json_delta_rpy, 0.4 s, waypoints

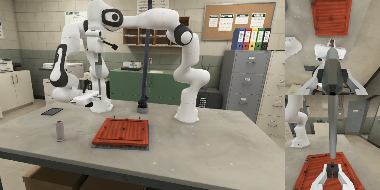R 450 -170 223, 0 100 0, 100 0 0, 3. L 450 -163 447, 0 1 -100, 98 18 0, 34. Camera 1290 263 494, -95 -20 -25, -21 98 3

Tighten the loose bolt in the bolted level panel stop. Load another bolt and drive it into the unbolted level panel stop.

{"right": {"position": {"x": 0.0, "y": 0.1, "z": 10.2}, "grip": 0.07}, "left": {"position": {"x": -0.1, "y": 0.1, "z": 1.2}, "grip": 0.00}}
